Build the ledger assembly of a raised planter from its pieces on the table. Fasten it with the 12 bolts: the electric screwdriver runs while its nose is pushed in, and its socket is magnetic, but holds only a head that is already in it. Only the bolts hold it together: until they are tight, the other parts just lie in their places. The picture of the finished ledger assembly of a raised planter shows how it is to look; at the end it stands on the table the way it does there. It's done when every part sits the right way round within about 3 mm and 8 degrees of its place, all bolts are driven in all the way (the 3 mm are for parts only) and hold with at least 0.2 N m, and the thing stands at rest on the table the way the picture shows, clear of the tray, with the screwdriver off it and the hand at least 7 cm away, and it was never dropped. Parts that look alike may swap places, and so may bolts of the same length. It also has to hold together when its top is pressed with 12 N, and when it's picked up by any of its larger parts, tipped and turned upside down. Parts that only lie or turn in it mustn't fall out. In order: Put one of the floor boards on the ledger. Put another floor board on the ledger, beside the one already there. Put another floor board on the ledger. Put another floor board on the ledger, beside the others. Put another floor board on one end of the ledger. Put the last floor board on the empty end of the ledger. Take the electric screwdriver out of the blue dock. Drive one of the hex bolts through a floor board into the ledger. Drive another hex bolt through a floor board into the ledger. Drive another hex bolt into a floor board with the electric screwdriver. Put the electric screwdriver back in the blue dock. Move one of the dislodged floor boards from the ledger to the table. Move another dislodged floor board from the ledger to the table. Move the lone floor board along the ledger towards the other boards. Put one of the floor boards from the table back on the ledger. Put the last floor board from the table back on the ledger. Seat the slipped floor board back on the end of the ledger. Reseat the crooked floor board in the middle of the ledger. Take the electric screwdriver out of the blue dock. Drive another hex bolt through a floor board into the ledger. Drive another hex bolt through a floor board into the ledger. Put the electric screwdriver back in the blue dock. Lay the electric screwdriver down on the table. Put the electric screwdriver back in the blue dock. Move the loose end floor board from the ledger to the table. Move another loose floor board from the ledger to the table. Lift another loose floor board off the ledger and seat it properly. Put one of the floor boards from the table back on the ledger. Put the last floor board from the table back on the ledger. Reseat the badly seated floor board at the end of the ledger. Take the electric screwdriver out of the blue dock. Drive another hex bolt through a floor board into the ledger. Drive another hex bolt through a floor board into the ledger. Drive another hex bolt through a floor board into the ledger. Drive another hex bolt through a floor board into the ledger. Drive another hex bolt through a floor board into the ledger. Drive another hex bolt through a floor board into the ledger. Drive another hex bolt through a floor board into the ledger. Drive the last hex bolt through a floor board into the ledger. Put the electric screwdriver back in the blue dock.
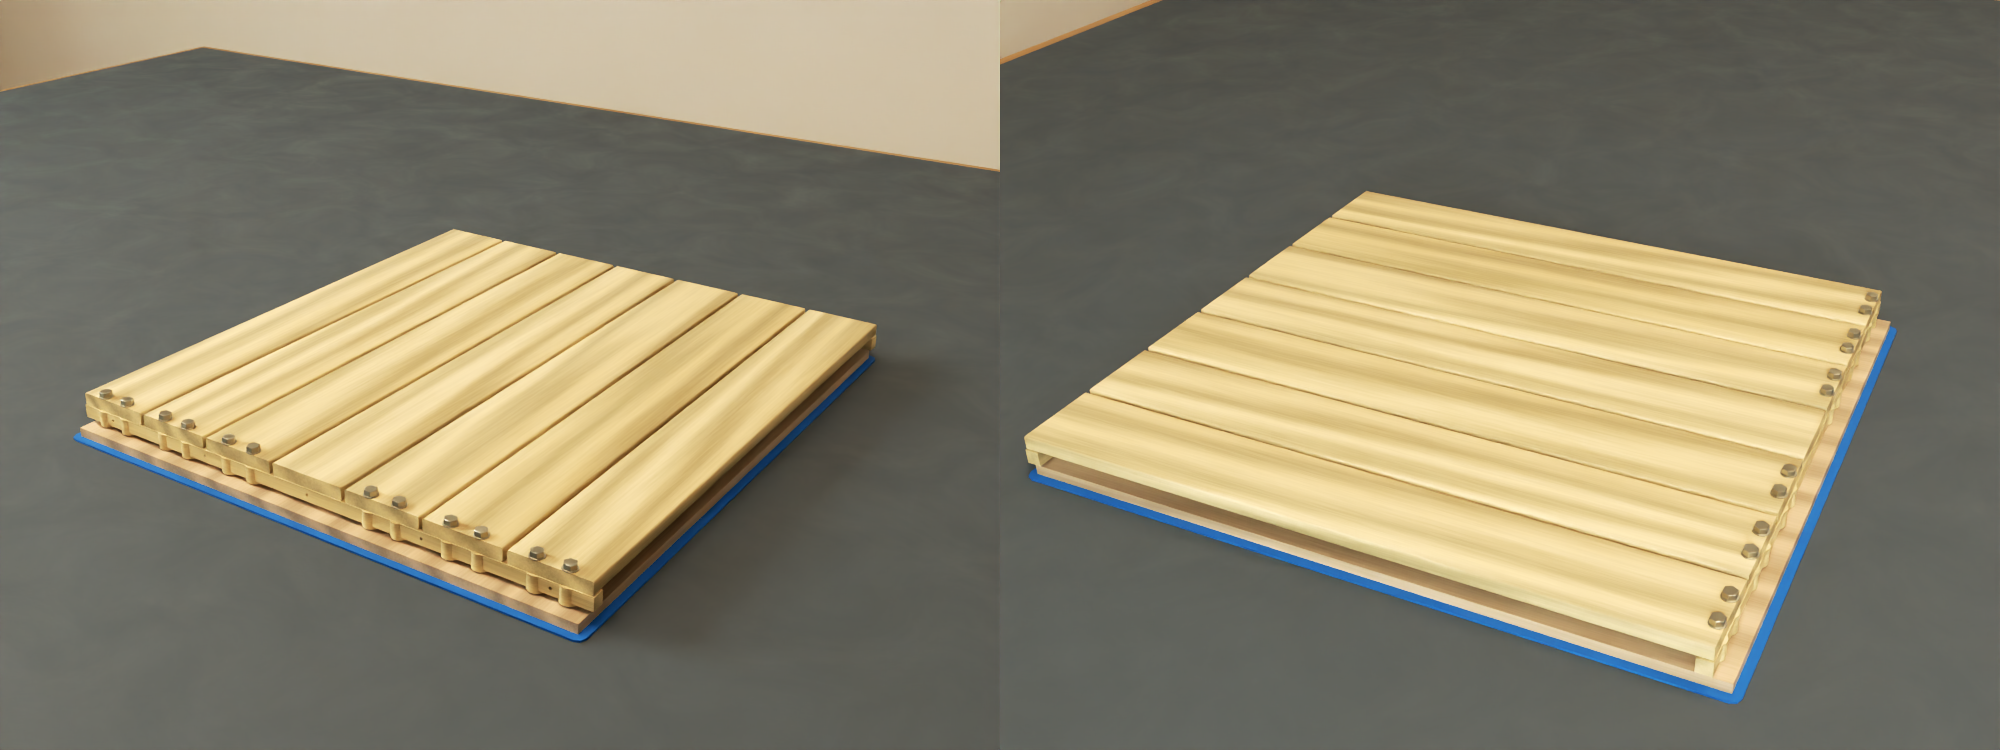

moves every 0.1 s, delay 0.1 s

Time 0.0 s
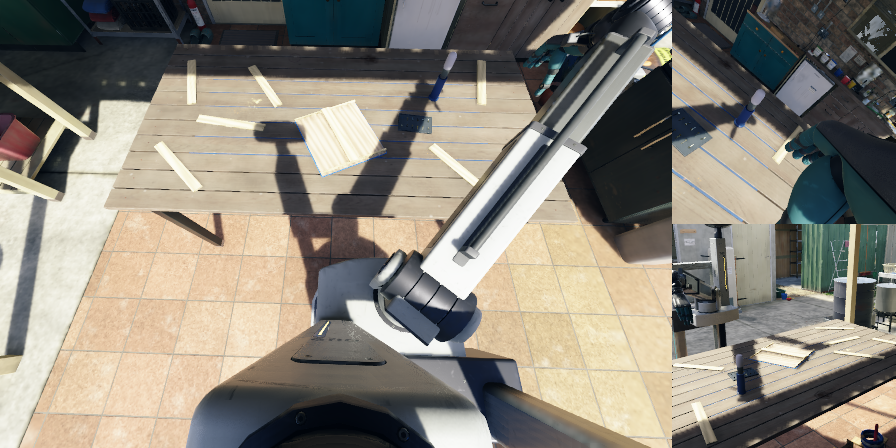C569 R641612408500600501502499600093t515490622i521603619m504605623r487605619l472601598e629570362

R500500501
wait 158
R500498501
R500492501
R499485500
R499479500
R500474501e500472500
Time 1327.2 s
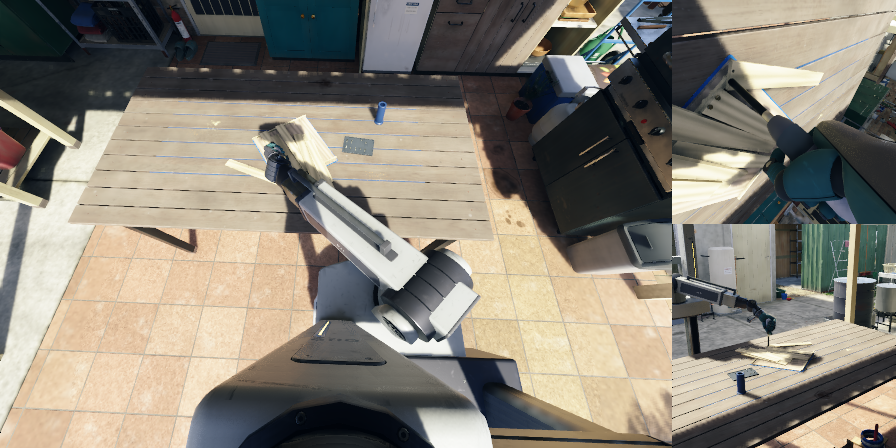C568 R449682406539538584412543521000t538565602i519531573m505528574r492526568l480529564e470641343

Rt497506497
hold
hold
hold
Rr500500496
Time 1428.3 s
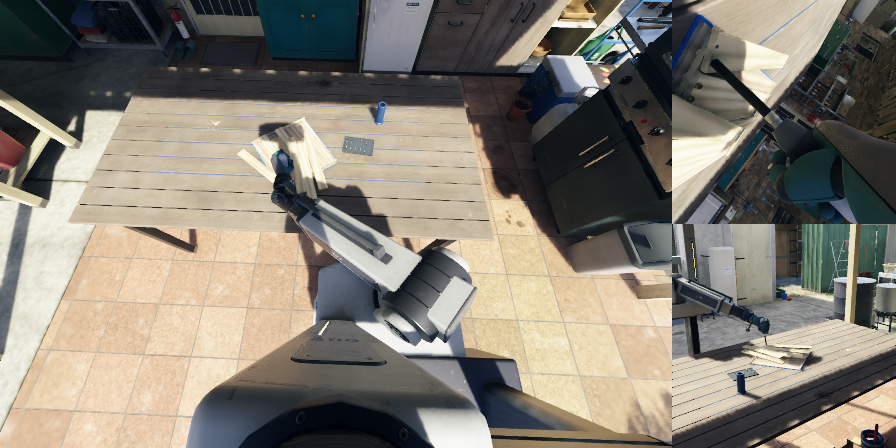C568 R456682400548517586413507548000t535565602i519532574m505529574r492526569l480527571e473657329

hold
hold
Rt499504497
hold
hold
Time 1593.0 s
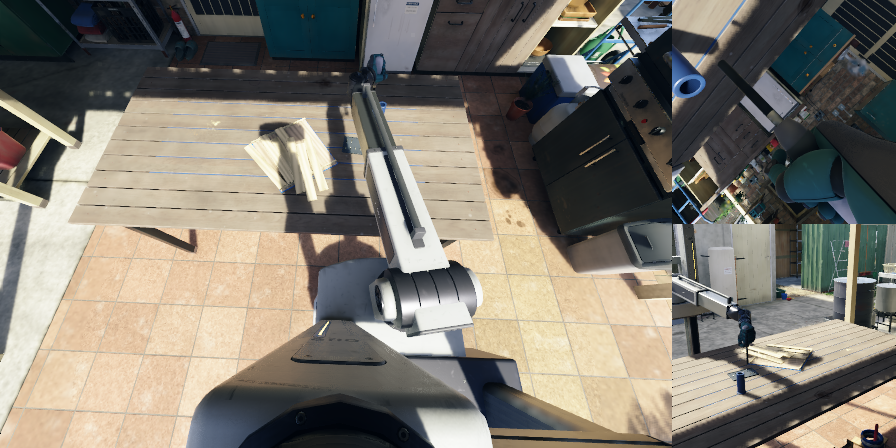C569 R556655480593507537463523590000t536565602i519532574m505528574r492526569l480527569e523637413

R516505506
R515505506499499500500
R517504505
R518503505
R516503506
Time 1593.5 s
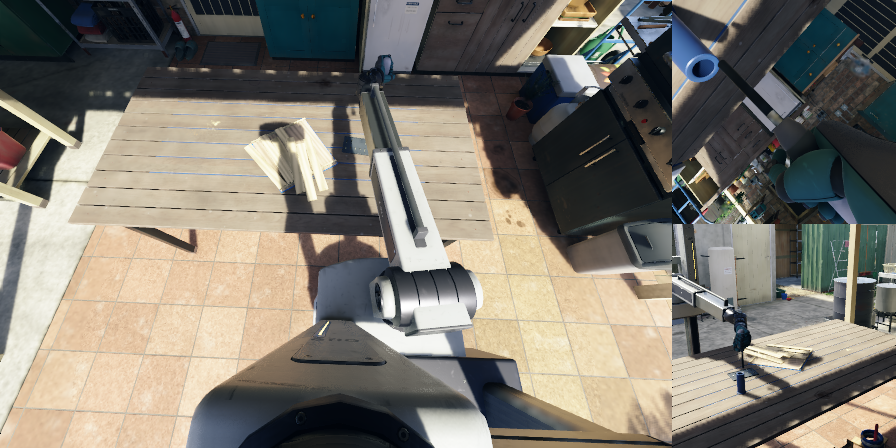C569 R564658483593507537462524589000t536565602i519532574m505528574r492526569l480527569e530640416

R514504505
R508508502
R502511500
R501511500
R501510500
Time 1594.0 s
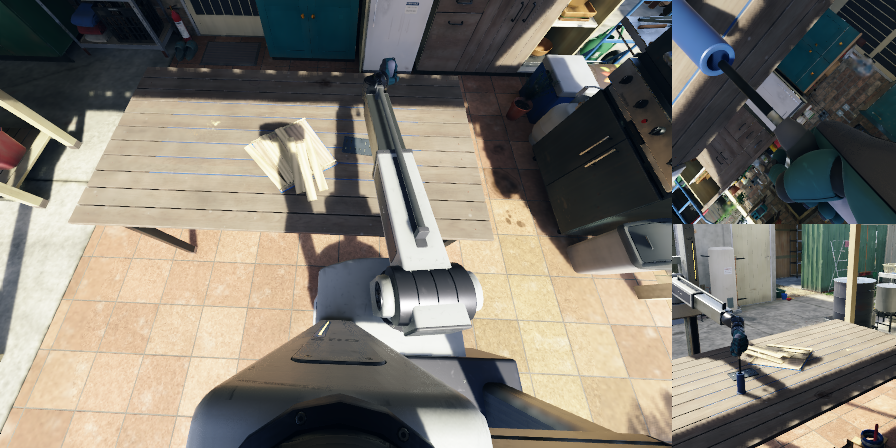C569 R568662484593507537462524589000t536565602i519532574m505528574r491526569l480527569e534644417

R501509499r500503484
R500507499
hold
hold
hold
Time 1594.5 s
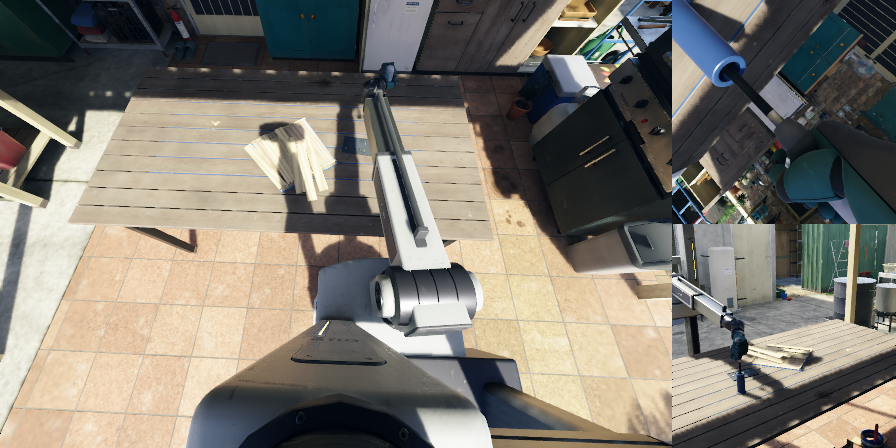C569 R568665484593507537462524589000t536565602i519532574m505528574r492526569l480527569e534646417

Rl503501479
R501501500
R501509500
R502517501
R502520501r500503485
R502520500
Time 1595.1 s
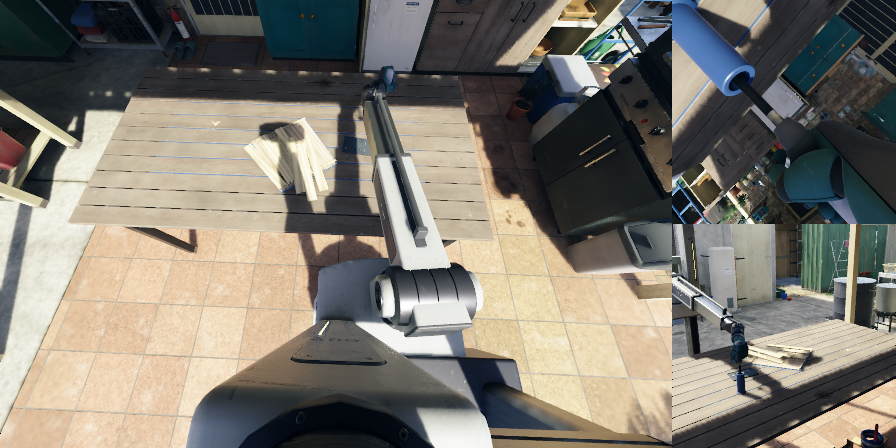C569 R568672484593507537462524589000t536565602i519532574m505528574r492526569l480527570e534652417

R501518500
R501519500
R501519499l502501480
R500517499
R500511499r499503485
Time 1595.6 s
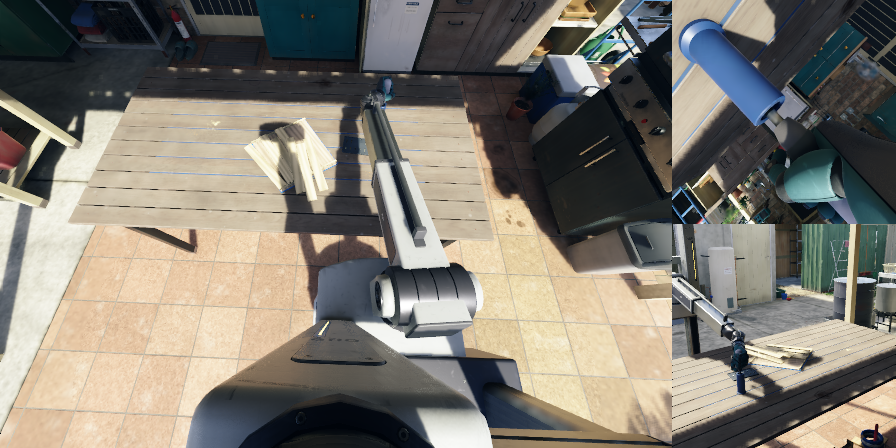C569 R568682484593507537462524589000t536565602i519532574m505528574r492526569l480527570e534661417

hold
hold
hold
hold
R500501500
R501502500
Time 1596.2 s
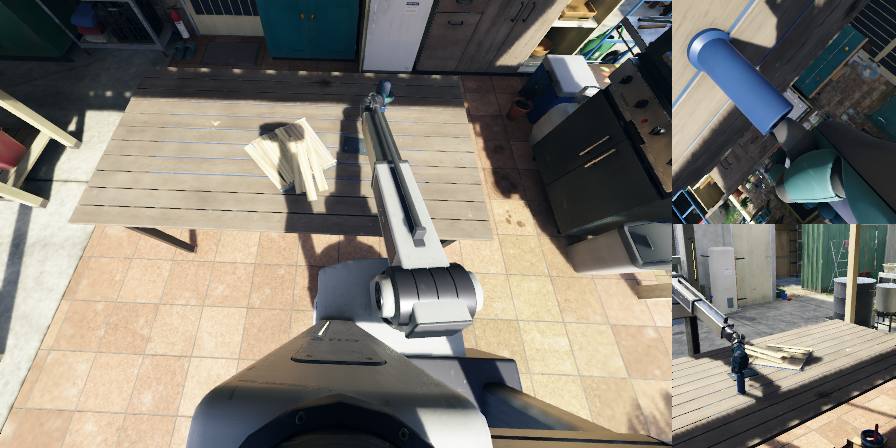C569 R568683484593507537462524589000t536565602i519532574m505528574r492526569l480527570e534662417

R501503500
R501504500
R500504500
R500504500
R501504500
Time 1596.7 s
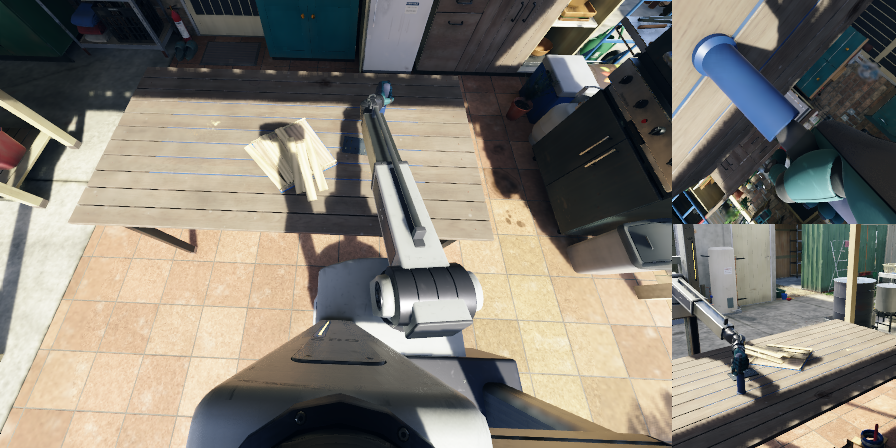C569 R568685484593507537462524589000t536565602i519532574m505528574r492526569l480527570e534664418

R501499500500500500500
hold
hold
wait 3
Rt499500500r500500499l502501499
Rt499496503i501500506m500501502
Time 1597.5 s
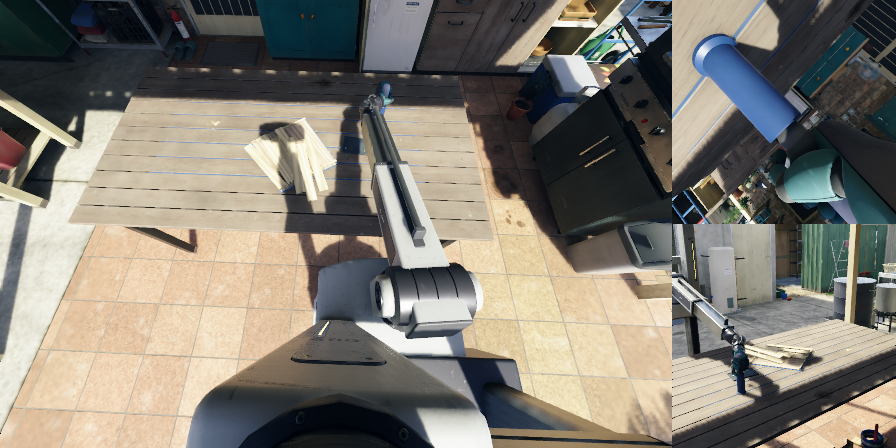C569 R568685484593506537463524589000t536565602i519532574m505528574r492526569l480527570e534664418

Rt496480515i502512531m500506516r500501510l501501501
Rt491461521i504543547m499533542r498513532l499506514
Rt485443517i502565539m499562545r496551549l493532531
Rt484447508i501560517m499566531r495572539l491561527
Rt490466501i500531500m499546509r498560517l494561512
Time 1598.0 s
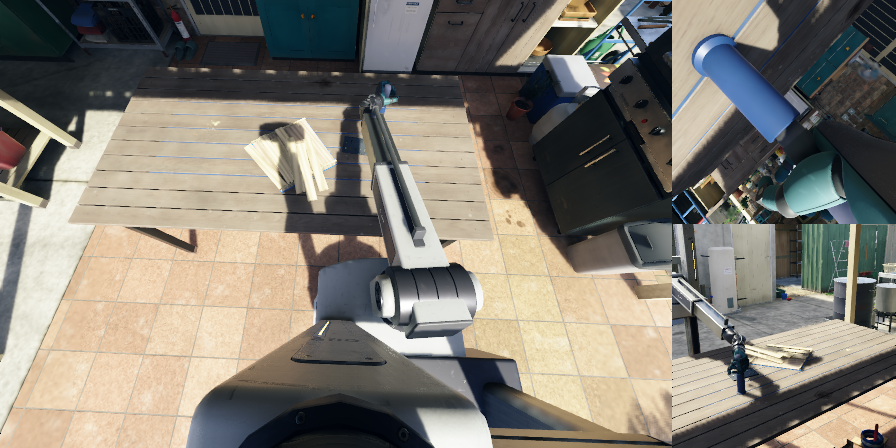C569 R568685484593506537463524590041t525519624i522580622m504570621r489553615l476545597e534664418

Rt492480498i499511498l498538498
Ri500506498m500509498r501515496l501516495
Rt497495498m500504499l501506498
R497500498499500501500t499498499
R492501496l500503498
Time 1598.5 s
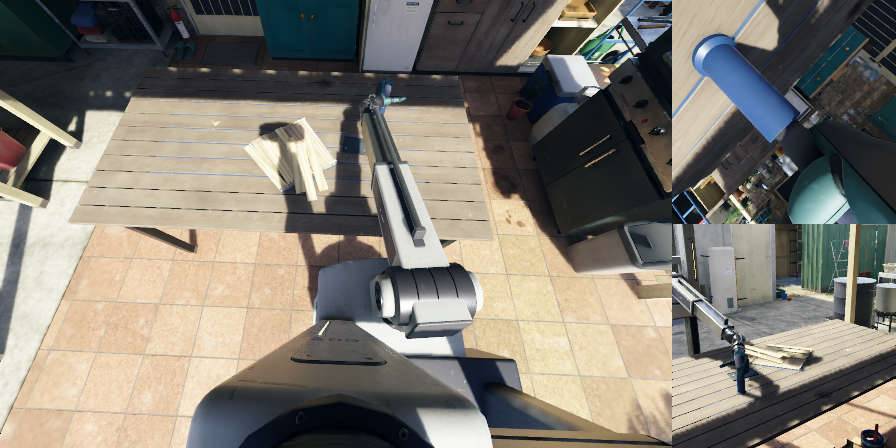C569 R568685483593507537462525589093t515491622i521603619m504605623r488605619l472598600e533664417

R488500495l499503498
R487499495
R481499492
R474500489
R470501488
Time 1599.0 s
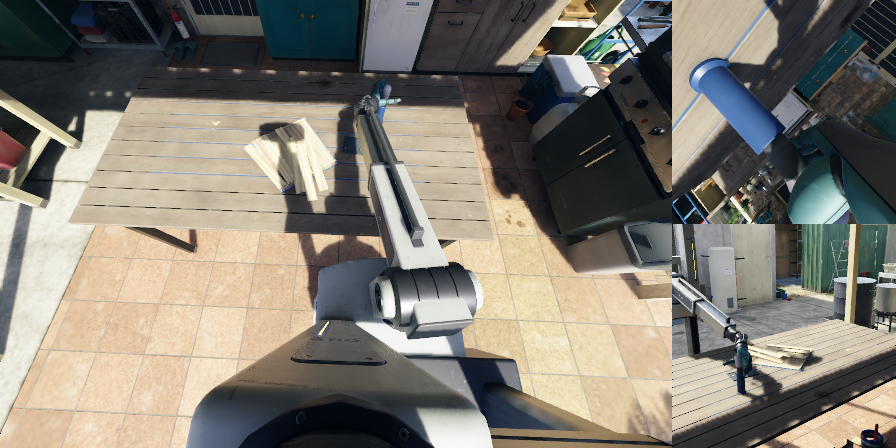C569 R559685480593508537462525589093t515490622i522603619m504605623r488605619l471601599e525663414

R470501487
R471500488
R473500490
R482500494
R493500498
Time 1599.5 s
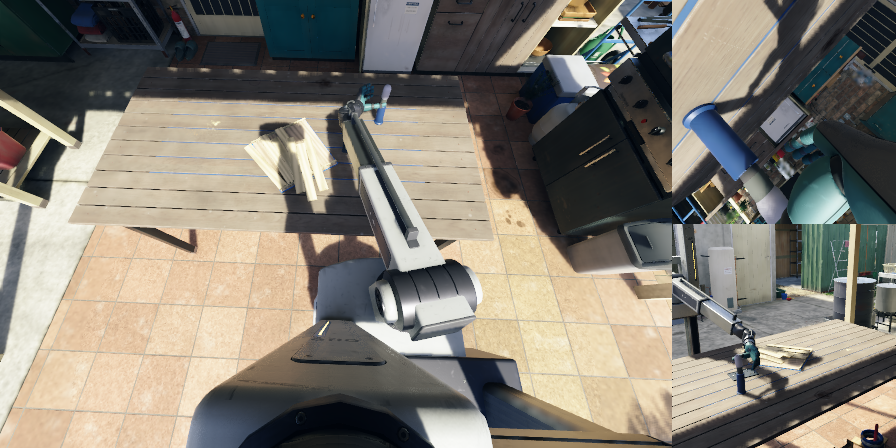C569 R543685474593507537462525589093t515490622i522603619m504605623r488605619l471601599e512663408

hold
hold
hold
R501500500
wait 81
R499497499
R493489497
R487481495
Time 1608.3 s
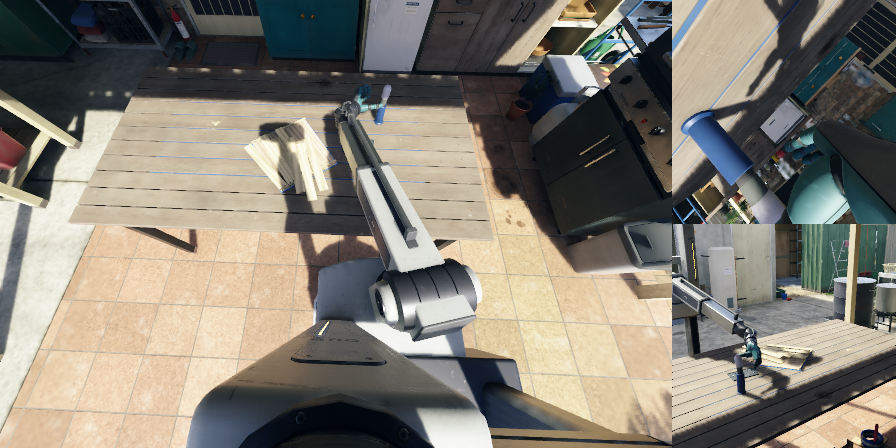C569 R541683473593508537462525589093t515490622i522603619m504605623r488605619l471601599e511661407

R485477494
R486478494
R493488497
hold
hold
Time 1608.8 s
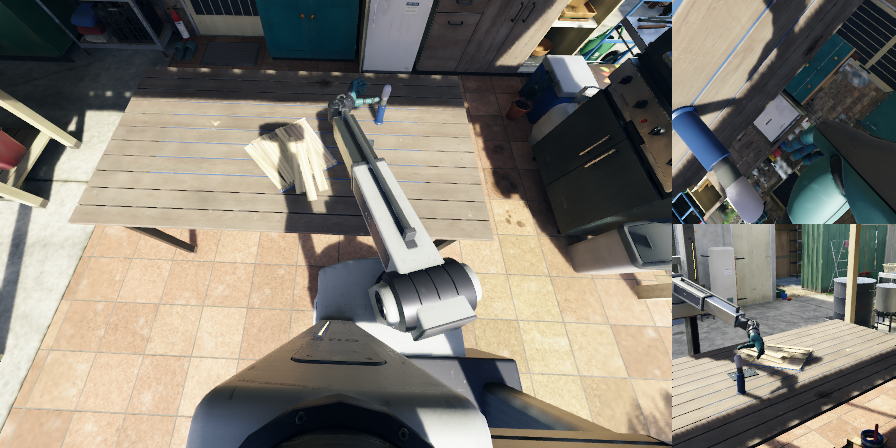C568 R536674475592508537462525589093t515490622i522603619m504605623r488605619l471601599e506653410

R501500500
hold
Ri499500500m500496501r500499500
Ri497500500m500480500r499485503l501495502
Ri495500500m501451488r500460499l502476507
Ri495500500m501444475r502437477l506446496
Rm502455466r504445461l509441477
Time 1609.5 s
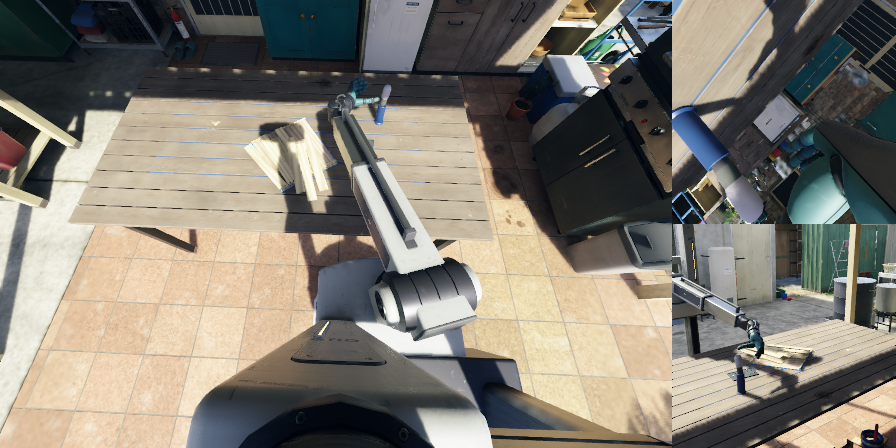C568 R536674475592508537462525589082t515490622i518603619m505570619r487578621l472587604e506653410

Rm501480479r503467465l508458470
Rl505482474
Rm501497494r500498495
Rr500499497
Rr501499494l501500497
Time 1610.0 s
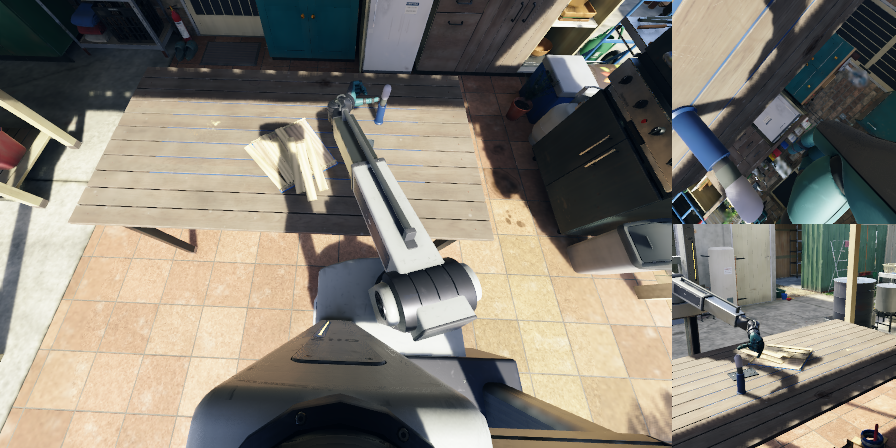C568 R536674475592508537462525589066t515490622i516603619m506538590r491533583l481533573e506653410

Rm500499498
Rr500499497
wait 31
R500499500t500501500i500499501
R494498496500502502500t500505500i500496501
R488497491499506505500t500508500i500493502
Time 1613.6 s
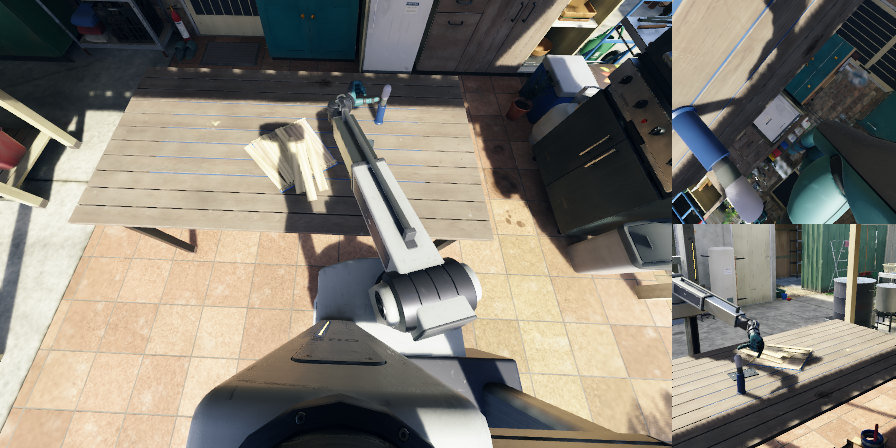C568 R535673475593509536463524590062t515492622i516602619m506537587r491531579l482533570e505652409

R484497488499510507500t500510500i500491503
R482497487499513509500t500510499i500492502
R480499486498514511500t500510494i499492499
R480500485498515512500t500511488i499491493
R479502484499515511500t500510487i500490487
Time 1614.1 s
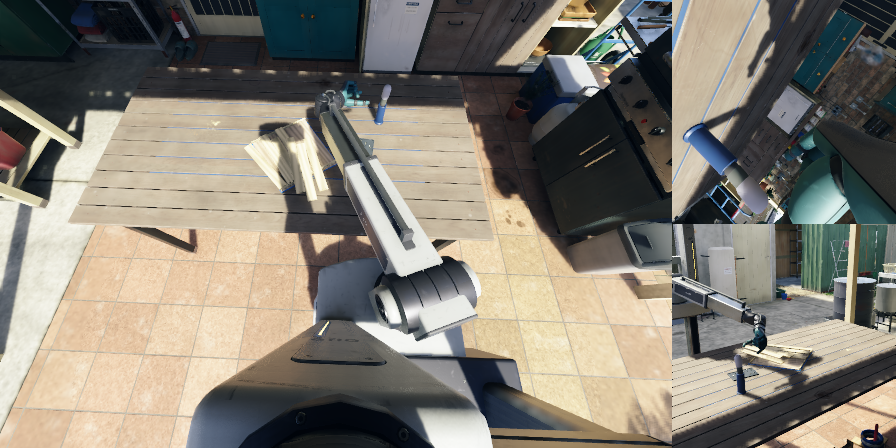C568 R526673467596524517477522595042t515506619i515590621m506537587r491531579l482533570e491645411

R479503482500515511500t500507492i501491487
R479503481501515512500t500507498i501492499m500499499r500500498l501499499
R479502481501515512500t501517495i502483497m500498496r500499496l501499497
R480502482501514511500t503525491i504475492m500498496l501499496
R480502482502515511500t503524490i505475488m500498496r500499496l502499496
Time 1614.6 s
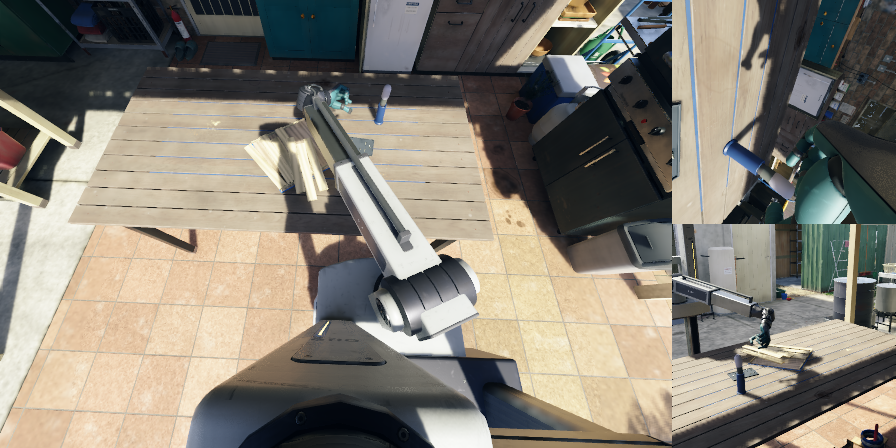C568 R514675456590543492499519598014t516524607i516571610m506535585r491531577l482532568e480640411

R480502481502515511500t501493500i500505497m500501503r500501502l500501502
R481503482503514511500t499485503i497517502m500501503l500501502
R481505481503514511500t498481505i496521503m500502504
R480506479504515511500t499489502i498513500r500500501l500500502
R480506478504515511500l500500503
